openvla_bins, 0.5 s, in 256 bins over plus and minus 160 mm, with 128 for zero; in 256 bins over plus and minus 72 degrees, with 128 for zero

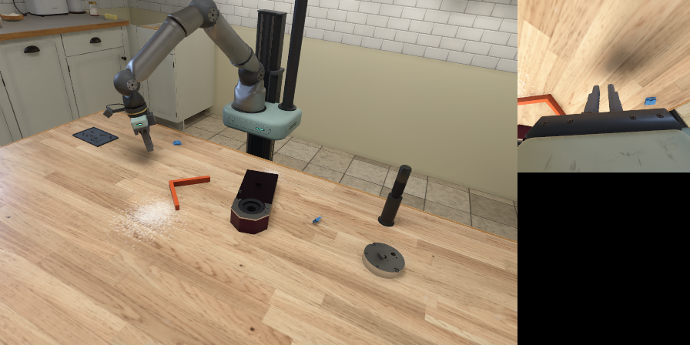R -376 -91 1126, 13 82 55, -28 -50 82, 15. Base. Camera 617, 8 -84 -53

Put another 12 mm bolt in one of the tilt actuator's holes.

53 102 166 124 93 123 35 128 128 128
